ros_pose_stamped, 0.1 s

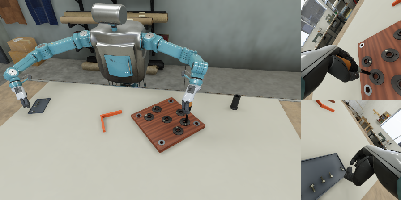R 624 -456 806, 8 7 -99, 74 67 11, 2, tips 18 34 107, 18 59 108, 7 44 74. L 623 526 904, 4 8 -100, -94 35 -1, 21, tips 15 -22 124, 24 -59 126, 6 -56 125. Base. Camera 1351 481 1550, -76 -16 -63, -18 98 -3
right_pose: {position: {x: 0.6244, y: -0.4565, z: 0.8055}, orientation: {x: 0.404, y: 0.913, z: 0.050, w: 0.022}}
right_gripper: {position: 0.0020}
right_thumb: {thumb_x: 0.0178, thumb_y: 0.0344, thumb_z: 0.1066}
right_index: {index_x: 0.0182, index_y: 0.0591, index_z: 0.1080}
right_middle: {middle_x: 0.0067, middle_y: 0.0438, middle_z: 0.0745}
left_pose: {position: {x: 0.6232, y: 0.5262, z: 0.9037}, orientation: {x: -0.571, y: 0.820, z: 0.022, w: 0.042}}
left_gripper: {position: 0.0210}
left_thumb: {thumb_x: 0.0150, thumb_y: -0.0219, thumb_z: 0.1244}
left_index: {index_x: 0.0238, index_y: -0.0594, index_z: 0.1258}
left_middle: {middle_x: 0.0063, middle_y: -0.0564, middle_z: 0.1255}
base: {forward: 0.0000, left: 0.0000, turn_left: 0.000}

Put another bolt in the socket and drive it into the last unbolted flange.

right_pose: {position: {x: 0.6243, y: -0.4566, z: 0.8056}, orientation: {x: 0.404, y: 0.913, z: 0.050, w: 0.023}}
right_thumb: {thumb_x: 0.0170, thumb_y: 0.0350, thumb_z: 0.1065}
right_index: {index_x: 0.0181, index_y: 0.0588, index_z: 0.1077}
right_middle: {middle_x: 0.0066, middle_y: 0.0439, middle_z: 0.0747}
left_pose: {position: {x: 0.6233, y: 0.5261, z: 0.9006}, orientation: {x: -0.571, y: 0.820, z: 0.022, w: 0.042}}
left_gripper: {position: 0.0064}
left_thumb: {thumb_x: 0.0157, thumb_y: -0.0340, thumb_z: 0.1216}
left_index: {index_x: 0.0223, index_y: -0.0515, index_z: 0.1231}
left_middle: {middle_x: 0.0061, middle_y: -0.0525, middle_z: 0.1236}
